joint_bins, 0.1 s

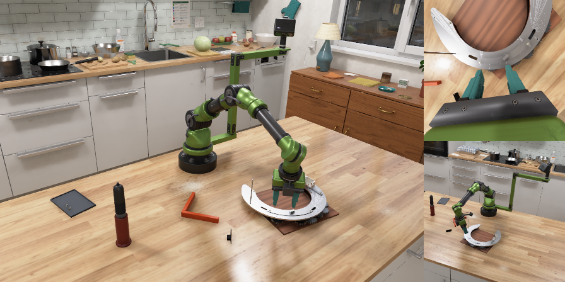R joints 4 51 -5 60 -16 100 4, 511 -20 102, -20 21 -96, 72 69 0, 49. Camera 1101 -796 747, -71 56 -42, 61 79 3

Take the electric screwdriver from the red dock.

133 120 126 139 128 123 124 147
